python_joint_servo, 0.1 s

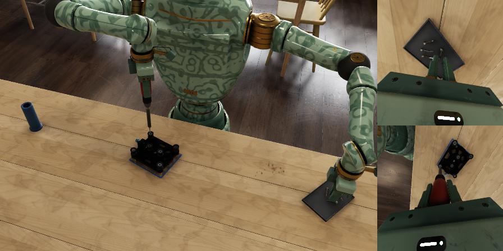R joints 122 27 -91 114 -106 110 -69, 418 -73 254, 0 0 -100, 86 50 0, 34. L joints 102 75 -109 74 -108 84 64, 478 572 40, 0 0 -100, 100 0 0, 12. Torso joints 234. Base. Camera 1168 294 917, -68 -20 -71, -30 95 2
right.servo_j([2.136, 0.476, -1.581, 1.988, -1.857, 1.926, -1.210])
right.gripper.move(0.034)
left.servo_j([1.780, 1.307, -1.909, 1.297, -1.892, 1.459, 1.116])
left.gripper.move(0.012)
torso.move(0.234)
base.move(0.000, 0.000, 0.000)

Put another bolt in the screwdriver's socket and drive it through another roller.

right.servo_j([2.135, 0.474, -1.582, 1.987, -1.858, 1.925, -1.208])
right.gripper.move(0.000)
left.gripper.move(0.011)
